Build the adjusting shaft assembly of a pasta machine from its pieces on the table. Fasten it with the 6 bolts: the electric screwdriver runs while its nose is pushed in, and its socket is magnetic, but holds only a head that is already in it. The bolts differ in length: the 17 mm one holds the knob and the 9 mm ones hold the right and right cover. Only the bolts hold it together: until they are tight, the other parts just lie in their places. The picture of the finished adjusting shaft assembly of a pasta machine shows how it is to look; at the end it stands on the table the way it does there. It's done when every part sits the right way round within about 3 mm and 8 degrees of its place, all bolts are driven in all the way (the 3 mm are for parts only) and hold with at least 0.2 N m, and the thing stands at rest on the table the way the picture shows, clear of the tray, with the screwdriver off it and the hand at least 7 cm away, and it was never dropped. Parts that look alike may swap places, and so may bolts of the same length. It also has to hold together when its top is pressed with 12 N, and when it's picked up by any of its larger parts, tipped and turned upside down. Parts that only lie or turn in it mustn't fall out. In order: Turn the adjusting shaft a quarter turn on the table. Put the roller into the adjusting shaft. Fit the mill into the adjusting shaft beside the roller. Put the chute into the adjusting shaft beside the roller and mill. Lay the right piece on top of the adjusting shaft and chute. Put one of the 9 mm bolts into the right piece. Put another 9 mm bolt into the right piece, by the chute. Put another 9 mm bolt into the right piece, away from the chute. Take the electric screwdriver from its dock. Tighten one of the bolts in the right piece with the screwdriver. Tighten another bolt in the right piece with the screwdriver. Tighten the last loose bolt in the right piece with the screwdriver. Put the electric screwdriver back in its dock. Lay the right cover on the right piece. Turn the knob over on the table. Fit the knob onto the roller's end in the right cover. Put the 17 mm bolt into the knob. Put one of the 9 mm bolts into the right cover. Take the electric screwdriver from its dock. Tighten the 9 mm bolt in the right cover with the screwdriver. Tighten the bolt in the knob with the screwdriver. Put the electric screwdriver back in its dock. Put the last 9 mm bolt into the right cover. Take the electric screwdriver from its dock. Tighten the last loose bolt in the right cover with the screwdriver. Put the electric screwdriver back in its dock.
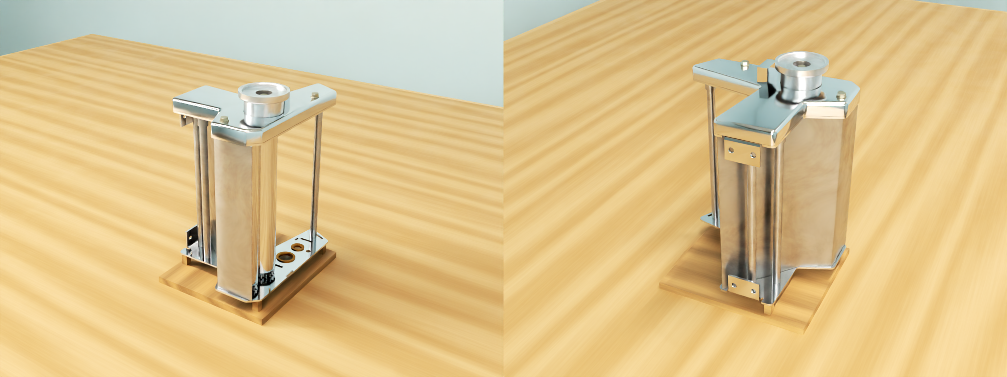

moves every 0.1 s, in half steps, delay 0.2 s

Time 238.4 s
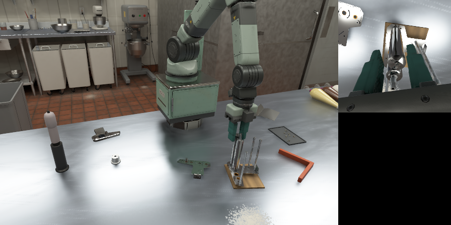C526 R565610423500600500595500532036e553481464

R501500483500526500500
R502500477500518500500
R503500476500510500500
R502500477
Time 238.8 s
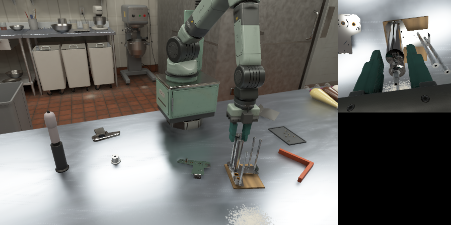C526 R565610421500600500600500508036e555482464

R499500483500502500500
R498498488
hold
hold
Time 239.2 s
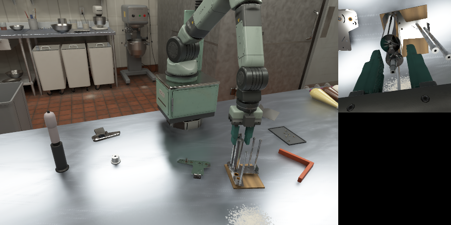C526 R565610416499600500600501503036e556484462

R500500500500500500487
hold
hold
hold
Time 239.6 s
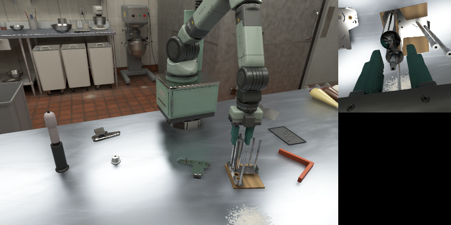C526 R565610416499600500600501503030e556484462

hold
hold
hold
hold
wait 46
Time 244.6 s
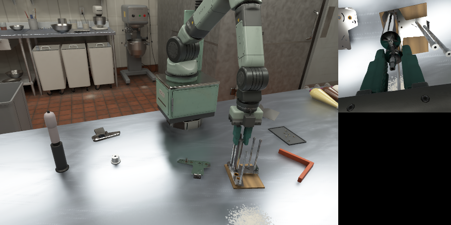C526 R565610416500600500600500503024e556484462

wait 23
R500502500498500501512
hold
hold
hold
R501500502
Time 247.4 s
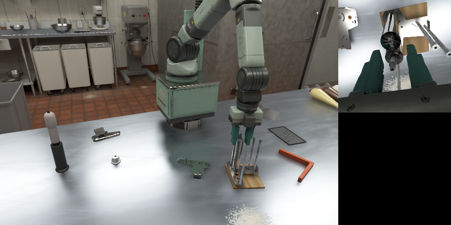C526 R565610416499600499600501503036e556484462

R500500506
R499500511
R500500518502502499500
R500500521503504500500
R500500521501512502500
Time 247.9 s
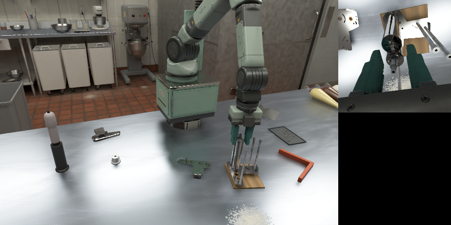C526 R565610417499600499600501503036e556484463

R501500520500520500500
R503500516500526500500
R503500510500532500500
R504500507500536500500
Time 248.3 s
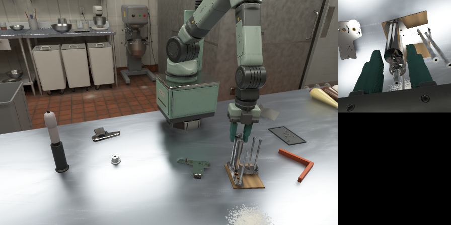C526 R565610422499600500600501494036e557482465

R502500506500538500500
R502500506500536500500
R502500506500534500500e519504513
R502500506500532500500
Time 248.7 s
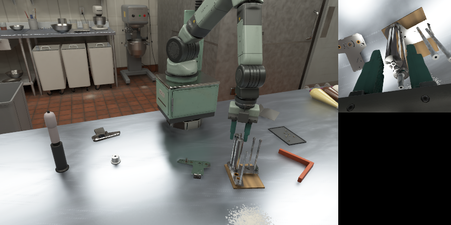C526 R566610423499600500595501468036e560482467

R501500504500526500500
R503500503500518500500
R503500503500510500500
R501498502500504500500
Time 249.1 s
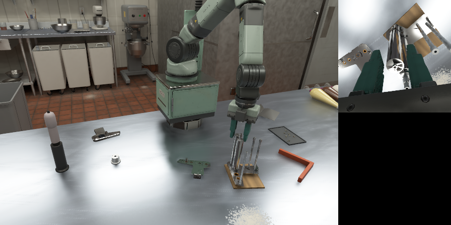C526 R566610425499600500585501447036e563483469

hold
hold
R500500500500500500485
hold
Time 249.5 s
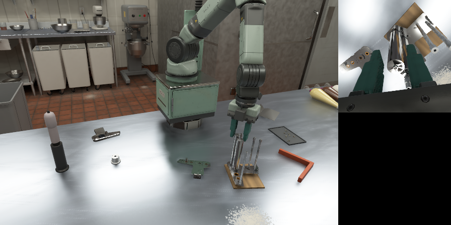C526 R567610425499600500582501443036e564483470

hold
hold
hold
R500502500500494500497
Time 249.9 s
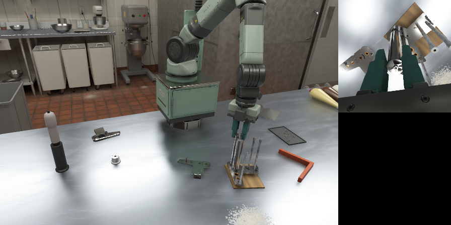C526 R567610425499600500582501443024e564483470

R500502500500488500500
R500502500500480500500
R497502500500474500500
R497500500500466500500
R496500501500462500500
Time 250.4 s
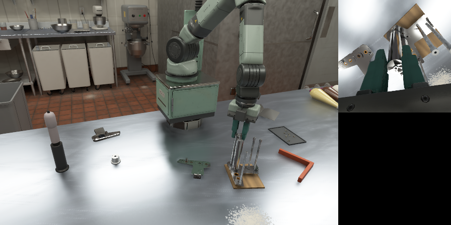C526 R567610425499600500586501449024e563483470

R496500501500460500500
R496500501500462500500
R497500500500462500500
R496502498500462500500
